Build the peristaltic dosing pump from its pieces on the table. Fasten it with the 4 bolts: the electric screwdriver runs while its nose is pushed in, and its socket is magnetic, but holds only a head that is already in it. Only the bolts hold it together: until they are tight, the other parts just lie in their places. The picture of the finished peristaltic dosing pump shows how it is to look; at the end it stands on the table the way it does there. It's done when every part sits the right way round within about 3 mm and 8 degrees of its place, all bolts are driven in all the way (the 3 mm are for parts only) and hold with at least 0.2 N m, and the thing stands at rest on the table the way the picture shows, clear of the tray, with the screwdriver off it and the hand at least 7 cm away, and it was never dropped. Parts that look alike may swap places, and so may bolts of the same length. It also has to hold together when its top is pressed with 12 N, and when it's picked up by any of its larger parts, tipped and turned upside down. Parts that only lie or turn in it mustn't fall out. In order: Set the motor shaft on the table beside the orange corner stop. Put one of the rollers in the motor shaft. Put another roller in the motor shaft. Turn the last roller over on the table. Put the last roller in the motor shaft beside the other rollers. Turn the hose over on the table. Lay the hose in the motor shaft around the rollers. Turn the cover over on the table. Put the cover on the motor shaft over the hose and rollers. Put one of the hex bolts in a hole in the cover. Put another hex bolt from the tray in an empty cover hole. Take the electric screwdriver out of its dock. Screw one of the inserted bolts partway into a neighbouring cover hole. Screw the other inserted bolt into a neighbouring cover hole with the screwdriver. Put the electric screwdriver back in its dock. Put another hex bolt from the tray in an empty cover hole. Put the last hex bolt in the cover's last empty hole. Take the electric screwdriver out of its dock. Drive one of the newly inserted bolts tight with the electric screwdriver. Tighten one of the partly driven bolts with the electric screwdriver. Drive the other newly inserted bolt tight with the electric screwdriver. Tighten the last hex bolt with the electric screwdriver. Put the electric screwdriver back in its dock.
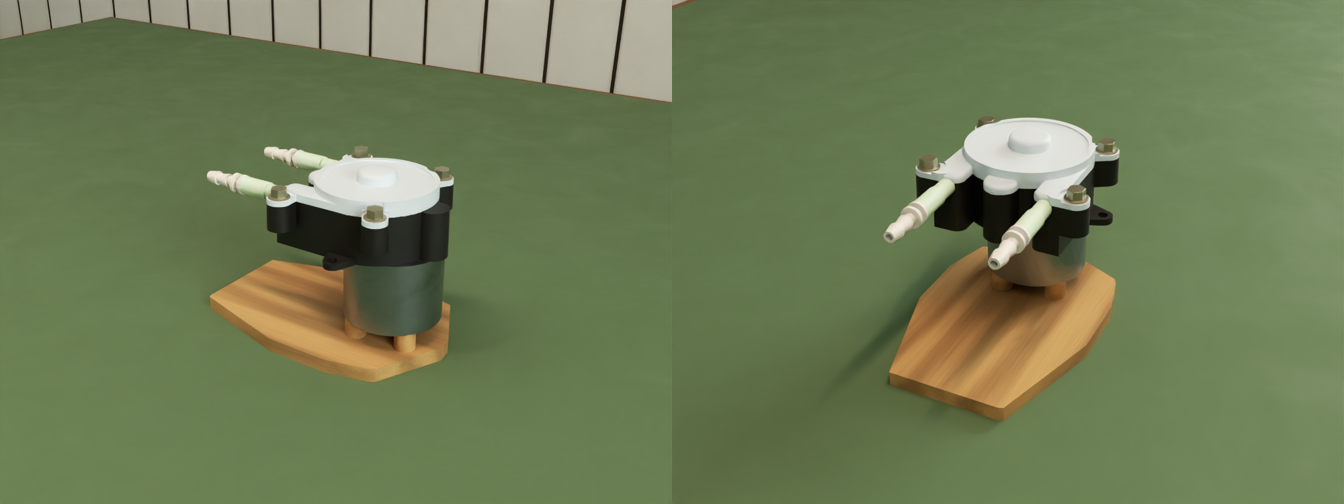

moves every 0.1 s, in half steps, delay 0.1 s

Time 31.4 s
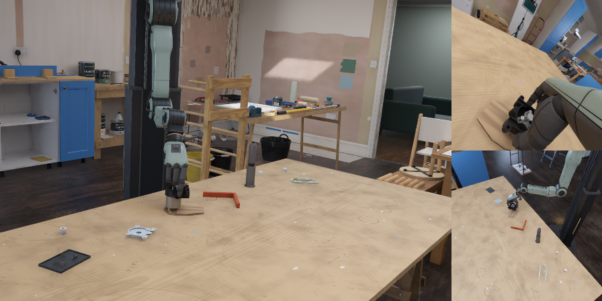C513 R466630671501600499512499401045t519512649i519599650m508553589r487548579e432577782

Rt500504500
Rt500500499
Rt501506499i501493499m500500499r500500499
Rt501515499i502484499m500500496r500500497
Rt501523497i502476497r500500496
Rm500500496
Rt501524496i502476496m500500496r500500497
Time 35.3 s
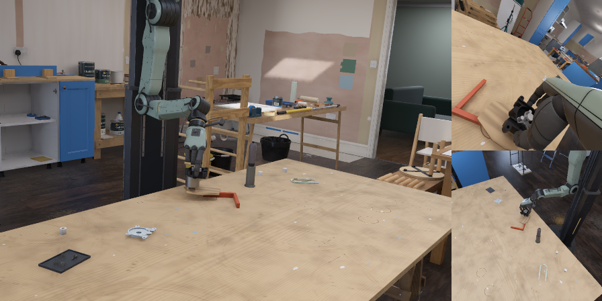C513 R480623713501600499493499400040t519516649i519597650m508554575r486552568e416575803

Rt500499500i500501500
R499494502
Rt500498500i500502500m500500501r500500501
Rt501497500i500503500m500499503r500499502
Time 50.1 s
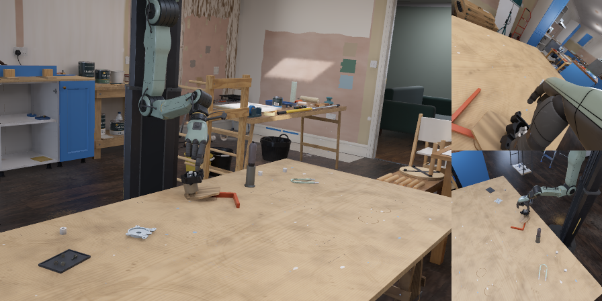C513 R481615707500600499493499400061t519501649i519610650m508553590r487548580e421576799

R508500501500498500500 B498500493
R510500502 B498500492
R511500500500498500500 B498500491
R513500500500496500500 B497500490
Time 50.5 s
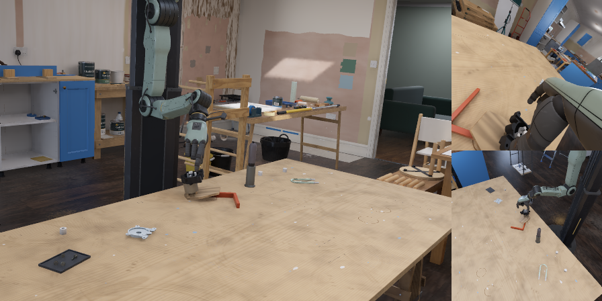C513 R481615707500600499492499400061t519501649i519610650m508553590r487548580e421576799

R515500501500496500500 B497500489
R516498502500496500500 B497500488
R516498502500496500500 B497500488
R516500502500496500500 B496500487
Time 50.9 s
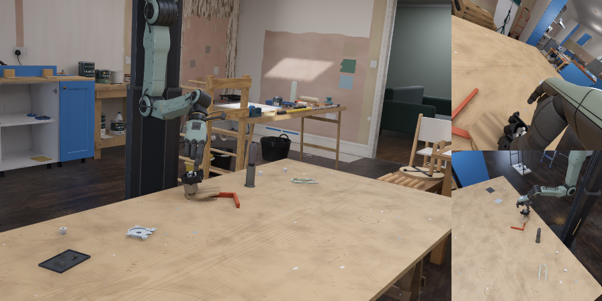C513 R480615706500600499491499400061t519501649i519610650m508553590r487548580e421576799

R518502503500494500500 B496500486
R520500503500494500500 B496500485
R522498504500494500500 B496500484
R525500503501494498500 B495500483
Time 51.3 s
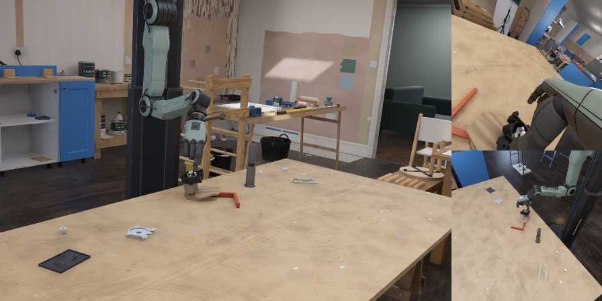C513 R479615706500600499491499400061t519501649i519610650m508553590r487548580e421577799

R525500503501494498500 B495500483
R525500503500494500500 B495500482
R526500503500494500500 B495500481
R528500504500492500500 B495500481
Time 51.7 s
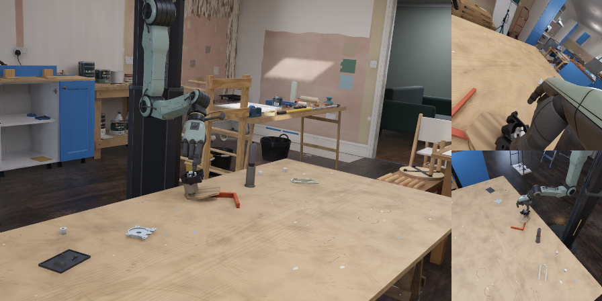C513 R479615706500600499490499400061t519501649i519610650m508553590r487548580e422577799

R528500504500492500500 B495500480
R530500505500492500500 B494500480
R530500505501492498500 B494500479
R532500506501492498500 B494500478
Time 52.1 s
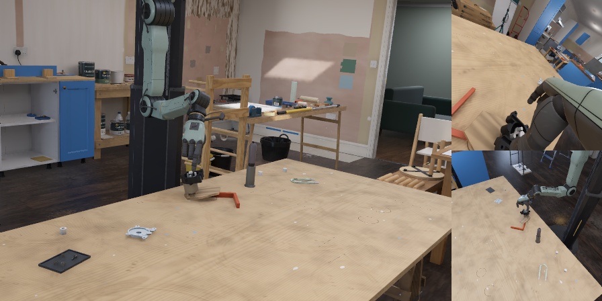C513 R478615706500600499490499400061t519501649i519610650m508553590r487548580e422577800

R533498504500492500500 B494500478
R533498504500492500500 B494500478
R535500504500490500500 B494500477
R534502506501490498500 B494500477
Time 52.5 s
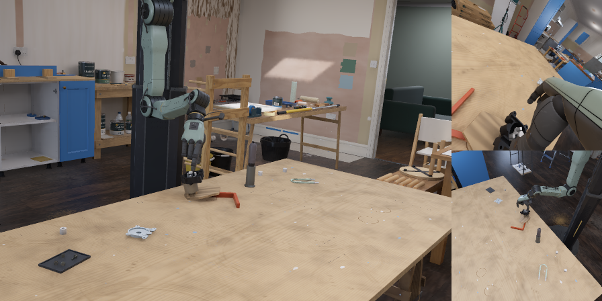C513 R478615705500600499490499401061t519501649i519610650m508553590r487548580e422577800

R534500506501492498500 B493500476
R537498505500492500500 B493500476
R538498506500490500500 B493500476
R538500506501490498500 B494500476
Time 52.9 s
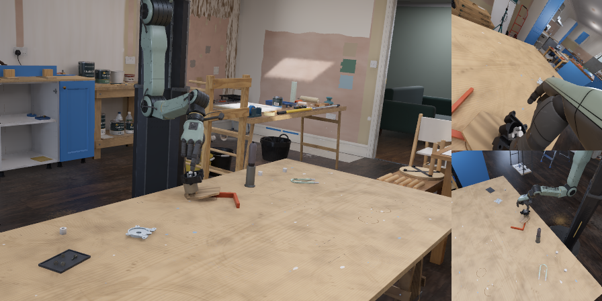C513 R477615705500600499489499401061t519501649i519610650m508553590r487548580e423577801

R537502505501490498500 B494500475
R537500505500490500500 B493500475
R538498506500490500500 B493500475
R540498508500490500500 B493500475
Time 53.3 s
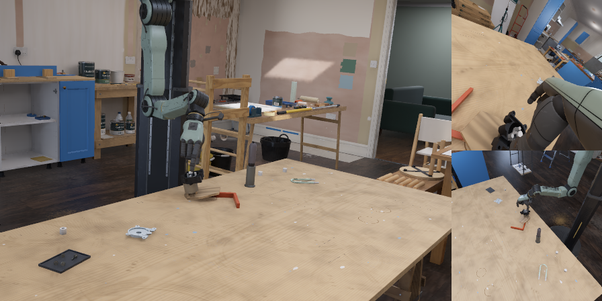C513 R477615705500600499489499401061t519501649i519610650m508553590r487548580e424577801

R538500506501490498500 B493500475
R538500506501490498500 B493500476
R538500506500490500500 B493500475
R538500506500490500500 B493500475
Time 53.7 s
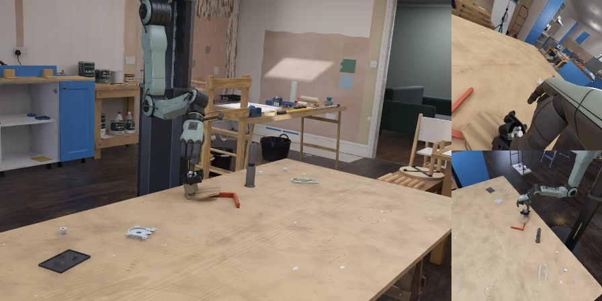C513 R477615705500600499489499401061t519501649i519610650m508553590r487548580e424577802

R538500506501490498500 B493500475
R538500508501490498500 B494500476
R538500506500490500500 B494500476
R538500506500490500500 B493500476
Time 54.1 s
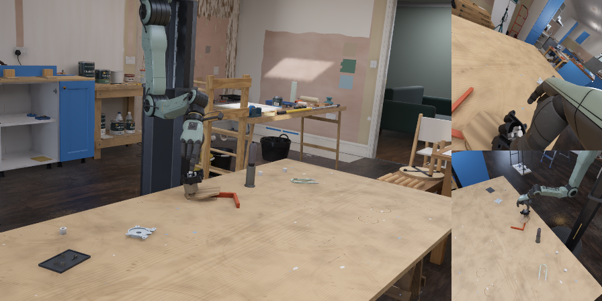C513 R477615705500600499489499401061t519501649i519610650m508553590r487548580e425576803

R537500505500490500500 B493500476
R538500508498490499500 B494500477
R538498508499490497500 B494500477
R537500505501492498500 B494500477
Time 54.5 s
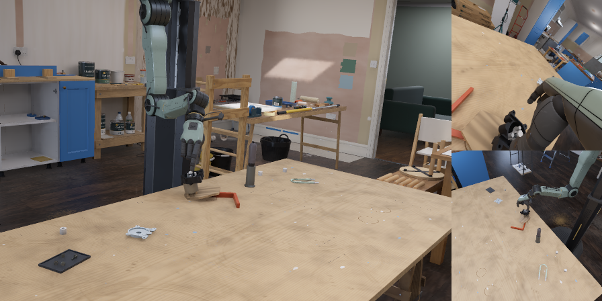C513 R477615706500600498490498401061t519501649i519610650m508553590r487548580e426576804

R535500504500492500500 B494500478
R536500507500490500500 B494500479
R536500507500490500500 B494500479
R534500506501492498500 B494500479
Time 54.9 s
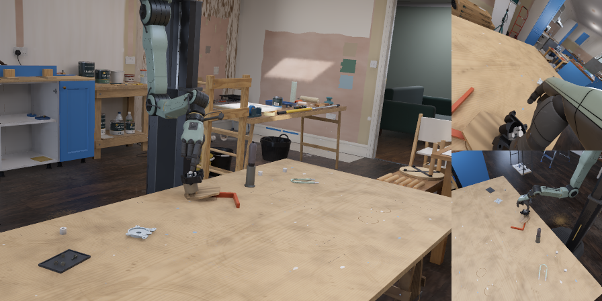C513 R477615706500600498490498401061t519501649i519610650m508553590r487548580e427576805

R532500506501492498500 B494500480
R532498506500492500500 B495500481
R532498506500492500500 B495500481
R530500505500492500500 B495500482
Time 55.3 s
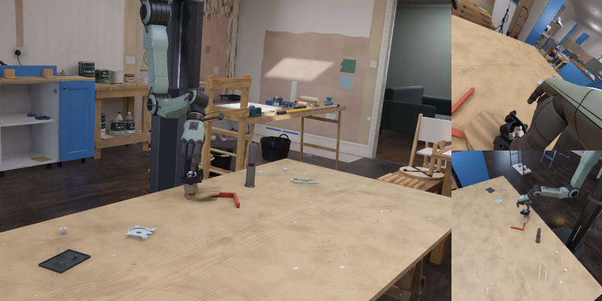C513 R478615706500600498490498401061t519501649i519610650m508553590r487548580e428575806

R530502507501492498500 B495500483
R530500507501492498500 B495500483
R526500505500492500500 B496500484
R526498505500494500500 B496500485
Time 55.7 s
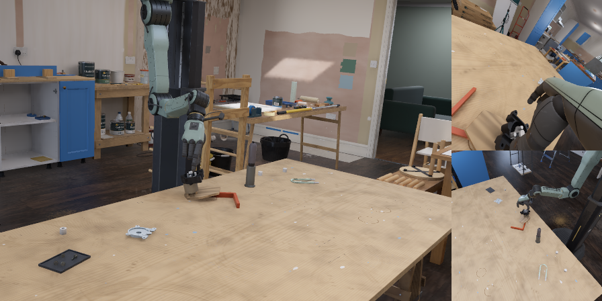C513 R478615706500600499491499400061t519501649i519610650m508553590r487548580e429575807

R526498503500494500500 B496500486
R525500503500494500500 B496500486
R522500504500494500500 B496500487
R521500506501494498500 B497500488
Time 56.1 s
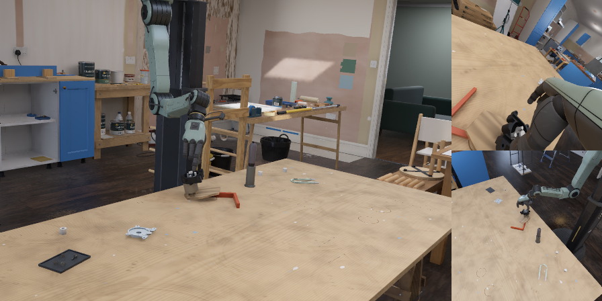C513 R479615706500600499491499400061t519501649i519610650m508553590r487548580e430575807

R521500506501496498500 B497500489
R518500504500496500500 B497500490
R518500504500496500500 B497500491
R518500504500496500500 B498500492
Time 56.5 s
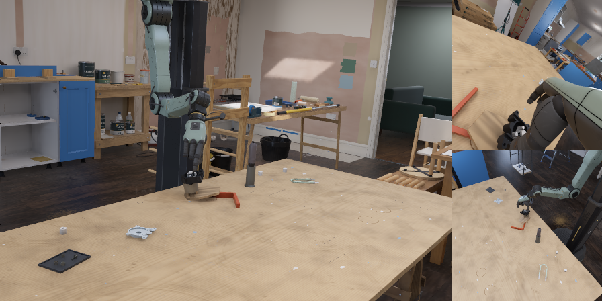C513 R479615707500600499491499400061t519501649i519610650m508553590r487548580e431574808

R516500504500496500500 B498500493
R515500501500496500500 B498500494
R512500502500496500500 B499500495
R509498503 B499500496
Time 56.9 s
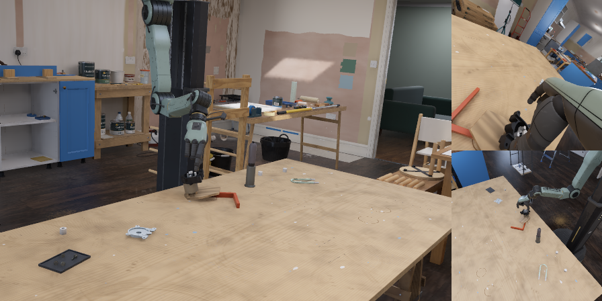C513 R481615707500600499492499400061t519501649i519610650m508553590r487548580e432574808

R508500503500498500500 B499500497
R508500501 B499500498
R508500503 B500500498
R506500502500498500500
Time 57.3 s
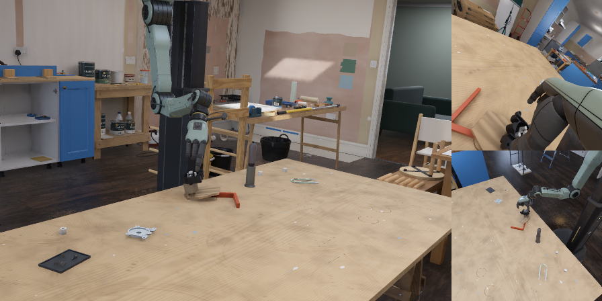C513 R481615707500600499493499400061t519501649i519610650m508553590r487548580e432574808

R502500501
R502500501
hold
R502500501
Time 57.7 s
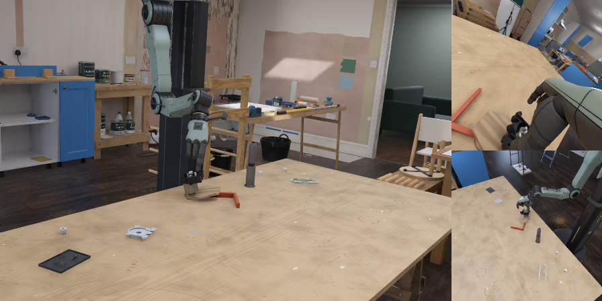C513 R482615708500600499493499400061t519501649i519610650m508553590r487548580e432574808

hold
hold
hold
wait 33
R493500502501500496500
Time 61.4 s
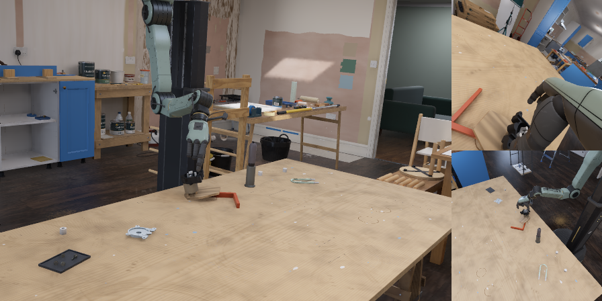C513 R482615708500600499493499400061t519501649i519610650m508553590r487548580e432574808

R480502503505502487500
R468504505508504477500
R462504509512504473500
R464510510512502474500
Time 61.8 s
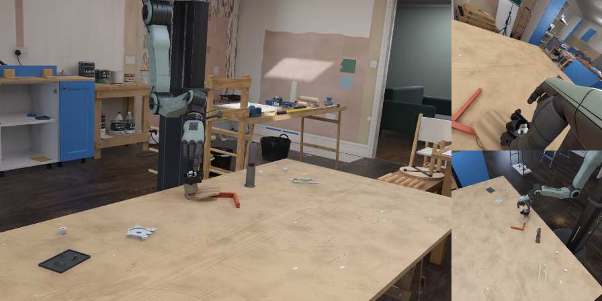C513 R479616708509600502492503400061t519501649i519610650m508553590r487548580e429575810

R476522508508502479500
R489534507505502487500
R502538505502502494500
R507536505
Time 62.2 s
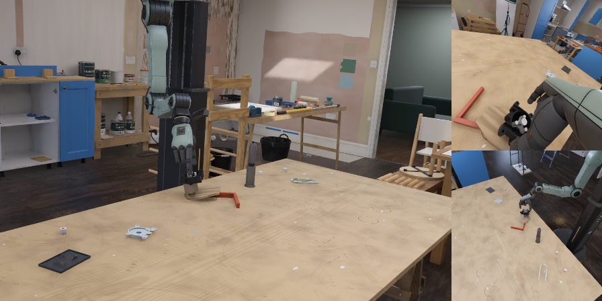C513 R474620710525597509492511401061t519501649i519610650m508553590r487548580e425576814

R507532505500500500500
R506522502
hold
hold
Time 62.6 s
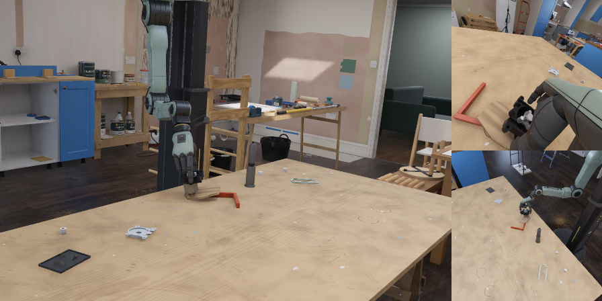C513 R475627711525596509491512401061t519501649i519610650m508553590r487548580e425576814

R500500500
hold
Rt500502500i500497500
Rt500505500i500495500
Ri500495500
Rt500505500i500495500
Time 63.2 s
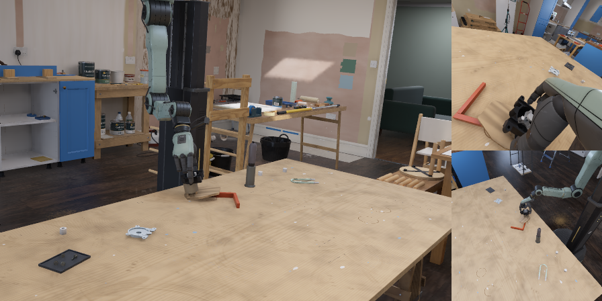C513 R475627711525596509491511401058t519503649i519607650m508553590r487548580e425576814

Rt500504500i500495500
Rt500504500i500495500
Rt500504500i500495500
Rt500504500i500495500
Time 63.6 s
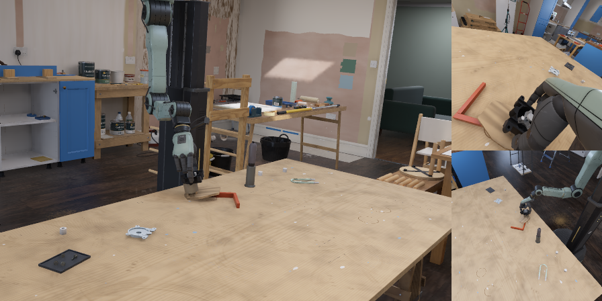C513 R475627711525596509491511401049t519509649i519601650m508553590r487548580e425576814

Rt500504500i500495500
Rt500504500i501500500
Rt500505500i500501500
R499500502
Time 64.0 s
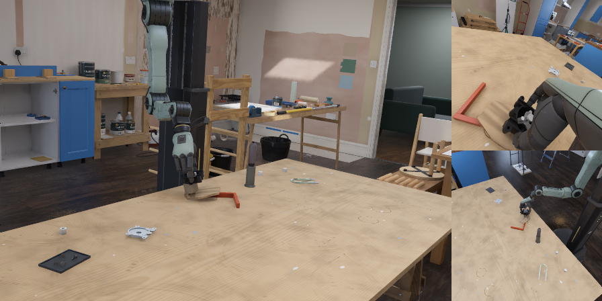C513 R475627711525596509491511401043t519513649i520599650m508553590r487548580e425576814

Rt500501500i500498500
Rt500509499i501488499m500500498r500500498
Rt501518498i502479498m500499496r500500496
Rt501523497i502476497
Rm500500496r500500496
Rt501524496i503476496m500500496r500500497
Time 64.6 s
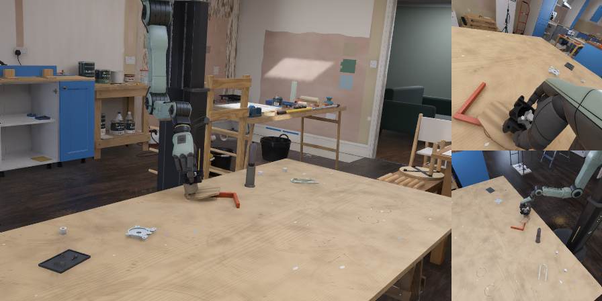C513 R475627711525596509491511401039t520516649i519597650m508552586r487548576e425576815

R500492500m500500496r500500497
R500482500499500502500m500500496r500501497
R504472500497500509500m500500496r500501497
R506468500491500518500m500500496r500501497
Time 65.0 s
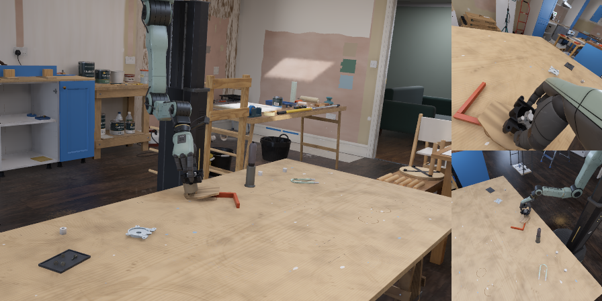C513 R475627711524597509491512401039t519517649i520597650m508552582r487549573e425576815

R509466503488502526500t503524496i502475496m500500497r500501497
R510472508489502530500t504524496m500501497
R515480518491502524500r500501498
R519490535494504515500m500502498r500502499
